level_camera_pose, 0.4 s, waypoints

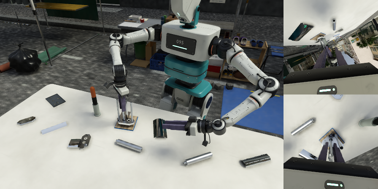R -132 749 919, 0 100 -1, -46 1 89, 21. L 114 719 739, -90 26 35, -42 -30 -85, 36. Base. Camera 887, -1 58 82, 100 2 0
R467687480500600499454501589021 L528680435410526535458470415036 B500500500

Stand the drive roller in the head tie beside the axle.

R467664480500600499454501589021 L551682425418556513477489403054
